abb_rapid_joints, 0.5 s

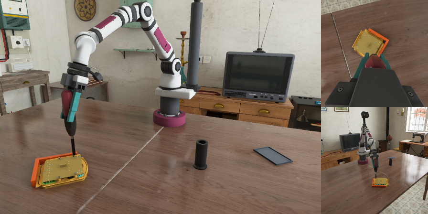R joints 19 36 84 -12 45 -10, 516 -175 170, 33 -12 -94, -34 -94 0, 33. Camera 1018 343 416, -89 -34 -30, -37 93 2
MoveAbsJ [18.6,36.3,84.2,-12.1,44.9,-10.3], vmax, fine, tool0;
g_MoveTo 33.4;

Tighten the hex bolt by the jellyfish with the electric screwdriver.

MoveAbsJ [18.7,36.3,84.2,-12.1,44.6,-10.3], vmax, fine, tool0;
g_MoveTo 0.0;
